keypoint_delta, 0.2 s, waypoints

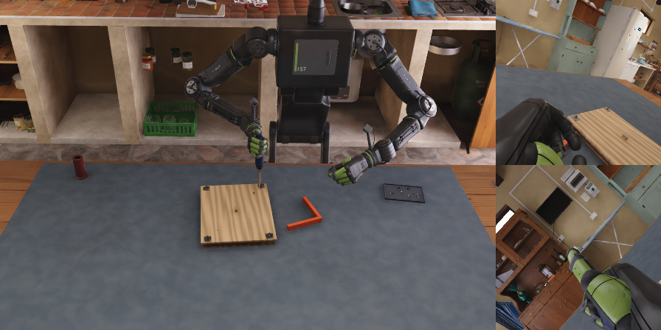R 98 956 1490, 76 -1 -65, -64 -11 -76, 0, tips 65 95 80, 22 45 71, 5 44 73, -11 41 73, -29 45 71. L 291 1048 1457, -86 47 18, 29 18 94, 0, tips 17 -36 106, 18 -58 108, 6 -43 74, -9 -40 66, -21 -39 59. Base. Camera 1201, 1 57 82, 100 -1 0

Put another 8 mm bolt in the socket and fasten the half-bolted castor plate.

R500501499499503499499503499t500500499i500500497m500501496r500501495l500500499 L500500500t500500500i500500500m500500499r500500500l500500500 B500500500
